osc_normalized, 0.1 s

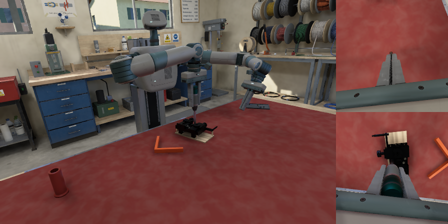R 531 -74 168, -1 0 -100, 0 -100 0, 34. L 583 254 73, -10 -53 -84, -100 5 8, 3. Base. Camera 1245 -705 481, -79 51 -35, 57 82 -7

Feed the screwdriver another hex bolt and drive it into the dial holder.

[0.000, 0.000, 0.000, 0.000, 0.000, 0.000, 1.00, 0.028, -0.132, 0.022, -0.078, -0.006, -0.021, 0.99, 0.000, 0.000, 0.000]
